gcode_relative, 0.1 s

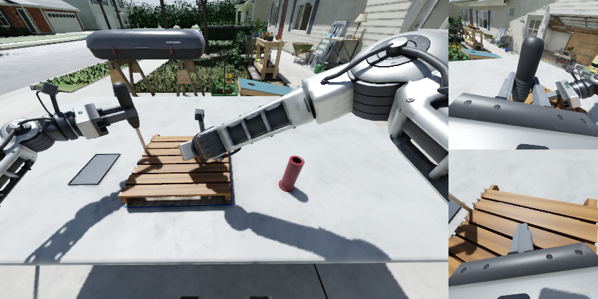R 532 110 69, 67 41 -62, 53 -85 0, 0. L 540 276 207, 65 -76 -1, -76 -65 0, 34. Base. Head 0 40. Camera 123 -1 404, 77 0 -64, 0 -100 0

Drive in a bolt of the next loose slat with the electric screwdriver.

T1 G91 G1 X0.0 Y0.0 Z0.0 A0.0 B0.0 C0.0 S0.3
T2 G91 G1 X0.0 Y0.0 Z0.0 A0.0 B0.0 C0.0 S23.6
